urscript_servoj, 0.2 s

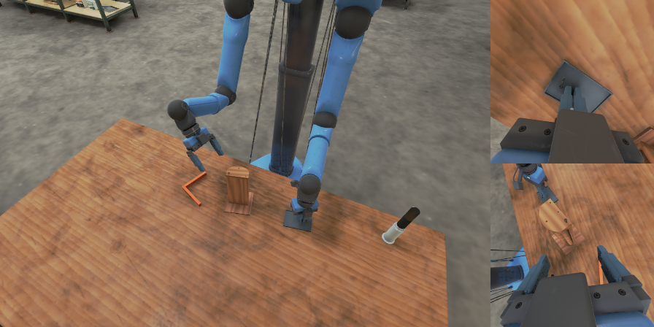R joints 4 17 101 38 -107 -66, 547 -117 987, 13 58 -80, 98 -22 0, 94. L joints 6 14 76 0 -89 30, 515 270 780, 2 3 -100, 59 -81 -1, 6. Torso joints 723. Base. Camera 1073 289 1724, -59 -29 -76, -43 90 -1
servoj([0.0688, 0.2954, 1.7615, 0.6574, -1.8757, -1.1578]) # right
rq_move(0) # right
servoj([0.1115, 0.2399, 1.3215, 0.0000, -1.5570, 0.5187]) # left
rq_move(239) # left
set_torso([0.723])
set_base([0.000, 0.000, 0.0000])

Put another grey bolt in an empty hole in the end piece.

servoj([0.1118, 0.2380, 1.3618, -0.0007, -1.5971, 0.5166]) # left
rq_move(254) # left
set_base([0.000, 0.000, -0.0001])
